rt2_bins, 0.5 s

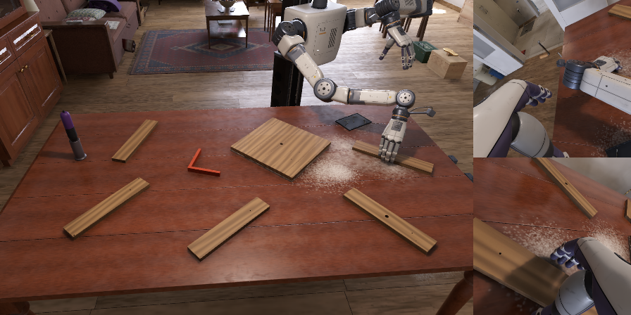R 721 -155 25, 7 4 -100, 40 -91 -1, 84, tips 15 -3 125, 21 96 126, 4 96 125, -12 97 122, -28 97 106. L 515 -6 315, 0 0 -100, -100 0 0, 96, tips 15 12 123, 21 -106 124, 4 -106 125, -13 -107 122, -28 -104 102. Base. Camera 1258 -1294 856, -65 44 -62, 56 83 0

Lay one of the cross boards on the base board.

0 128 129 123 128 128 128 37 127 129 128 128 126 128 128 126 128 128 126 128 128 127 129 128 128 128 128 128 128 0 128 128 128 128 128 128 128 128 128 128 128 128 128 128 128 128 128 128
